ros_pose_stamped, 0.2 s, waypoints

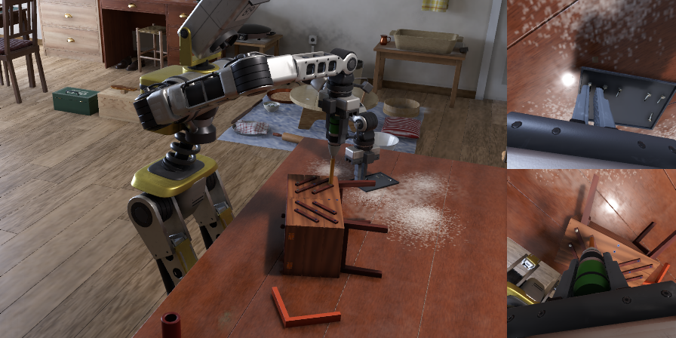R 430 73 301, 0 0 -100, 91 -41 0, 37. L 392 429 19, 0 0 -100, 53 85 0, 9. Base. Camera 987 -1352 885, -45 79 -41, 86 50 2
right_pose: {position: {x: 0.4302, y: 0.0731, z: 0.3008}, orientation: {x: -0.839, y: -0.544, z: 0.001, w: 0.003}}
right_gripper: {position: 0.0366}
left_pose: {position: {x: 0.3918, y: 0.4293, z: 0.0193}, orientation: {x: 0.277, y: 0.961, z: 0.000, w: 0.000}}
left_gripper: {position: 0.0086}
base: {forward: 0.0000, left: 0.0000, turn_left: 0.000}

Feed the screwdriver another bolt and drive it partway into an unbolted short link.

right_pose: {position: {x: 0.4310, y: 0.0727, z: 0.2938}, orientation: {x: -0.839, y: -0.544, z: 0.001, w: 0.000}}
right_gripper: {position: 0.0000}
left_pose: {position: {x: 0.3911, y: 0.4295, z: 0.0155}, orientation: {x: 0.277, y: 0.961, z: -0.001, w: 0.000}}
left_gripper: {position: 0.0093}
